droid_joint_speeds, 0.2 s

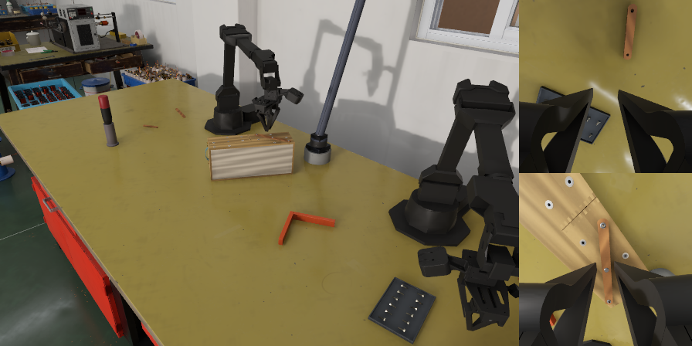R joints 71 13 85 1 81 -42, 195 -65 163, 0 3 -100, -92 -40 -1, 20. L joints -34 15 98 0 67 -91, 402 700 84, 1 0 -100, 84 54 0, 28. Camera 1002 781 664, -58 -64 -50, -74 67 1

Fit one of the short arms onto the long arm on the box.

[0.00, 0.00, 0.00, 0.00, 0.00, 0.00, 0.70, -0.40, 0.38, -0.42, 0.00, 0.06, -0.35, 0.58]
